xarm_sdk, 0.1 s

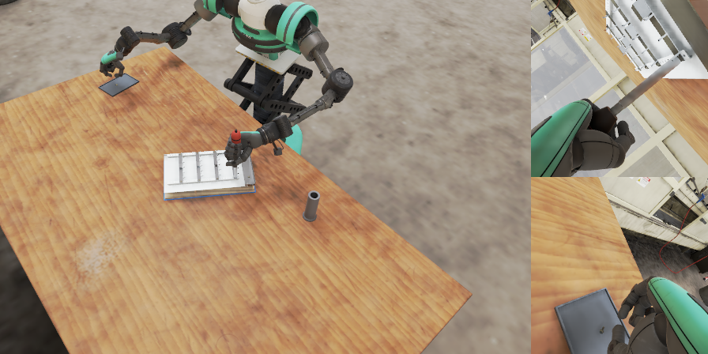R 593 -376 44, -3 -2 -100, 58 -82 0, 1, tips 17 35 106, 18 59 107, 6 44 74, -10 40 66, -21 39 59. L 731 424 165, 96 25 -12, -23 96 15, 0, tips 35 -64 103, 20 -38 67, 6 -36 67, -9 -32 63, -22 -31 61. Base. Camera 1404 1048 1115, -55 -39 -74, -63 77 6
right.set_servo_cartesian([593.4, -376.2, 43.9, -180.0, 2.0, 35.2])
right.set_gripper_position(13)
right.move_thumb(17.3, 34.7, 106.2)
right.move_index(18.3, 58.9, 107.4)
right.move_middle(6.1, 43.5, 74.2)
right.move_ring(-9.9, 40.3, 65.9)
right.move_little(-21.3, 39.3, 59.3)
left.set_servo_cartesian([730.8, 424.0, 164.8, 128.1, 78.7, 142.3])
left.set_gripper_position(0)
left.move_thumb(35.2, -64.1, 102.7)
left.move_index(20.1, -38.0, 67.4)
left.move_middle(5.5, -36.4, 67.4)
left.move_ring(-9.1, -32.5, 62.6)
left.move_little(-21.7, -31.0, 60.6)
base.move(0.0, 0.0, 0.0)

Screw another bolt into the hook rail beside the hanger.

right.set_servo_cartesian([593.3, -376.1, 44.1, -180.0, 2.0, 35.2])
right.set_gripper_position(15)
right.move_thumb(17.4, 35.3, 106.5)
right.move_middle(6.0, 43.6, 74.2)
right.move_ring(-9.9, 40.6, 65.4)
right.move_little(-21.3, 39.6, 59.1)
left.set_servo_cartesian([728.9, 422.2, 164.3, 127.5, 78.5, 141.6])
left.move_thumb(34.7, -65.3, 102.1)
left.move_index(20.1, -46.0, 55.4)
left.move_middle(5.5, -46.4, 58.5)
left.move_ring(-10.7, -42.3, 56.5)
left.move_little(-21.2, -39.1, 47.9)
base.move(0.0, 0.1, 0.0)
